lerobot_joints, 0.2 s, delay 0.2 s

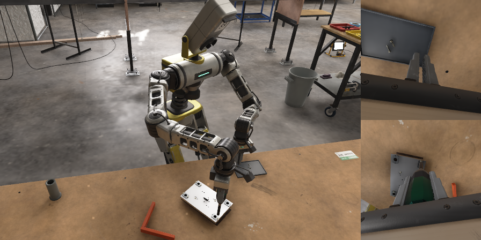R joints 84 42 -75 58 81 -95 -17, 571 -347 173, 2 2 -100, 53 -85 0, 35. L joints 50 1 -63 84 43 -102 36, 423 -49 42, 6 -4 -100, -49 -87 0, 8. Torso joints 379. Base. Camera 944 -883 925, -62 55 -57, 65 76 2
{"right_j1.pos": 83.5, "right_j2.pos": 41.8, "right_j3.pos": -74.9, "right_j4.pos": 58.2, "right_j5.pos": 80.7, "right_j6.pos": -95.1, "right_j7.pos": -16.6, "right_grip.pos": 31, "left_j1.pos": 50.0, "left_j2.pos": 1.3, "left_j3.pos": -63.1, "left_j4.pos": 83.7, "left_j5.pos": 43.2, "left_j6.pos": -101.7, "left_j7.pos": 36.3, "left_grip.pos": 7, "t1.pos": 379.4, "forward.pos": 0.0, "left.pos": 0.0, "turn_left.pos": 0.0}

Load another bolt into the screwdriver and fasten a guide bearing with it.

{"right_j1.pos": 83.6, "right_j2.pos": 41.8, "right_j3.pos": -74.8, "right_j4.pos": 58.3, "right_j5.pos": 80.7, "right_j6.pos": -95.2, "right_j7.pos": -16.5, "right_grip.pos": 23, "left_j1.pos": 48.6, "left_j2.pos": 1.9, "left_j3.pos": -64.3, "left_j4.pos": 81.3, "left_j5.pos": 42.2, "left_j6.pos": -98.1, "left_j7.pos": 33.4, "left_grip.pos": 8, "t1.pos": 379.5, "forward.pos": 0.0, "left.pos": 0.0, "turn_left.pos": 0.0}
